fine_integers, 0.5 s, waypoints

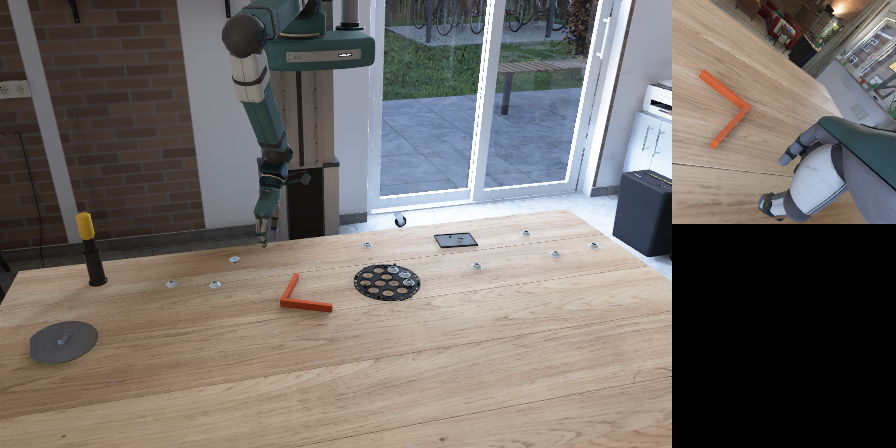R 339 -154 96, 5 -2 -100, 84 -54 5, 26, tips 15 18 125, 15 75 126, 6 43 74. Base. Camera 1682 -269 803, -87 20 -45, 22 97 -1
33867,-15423,9570,27223,14878,532,2604,1517,1833,12461,1508,7531,12554,621,4343,7392,0,0,0

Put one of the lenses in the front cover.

27658,-24461,6252,29929,10541,-164,2581,1472,1816,12488,1521,7521,12571,611,4338,7419,0,0,0
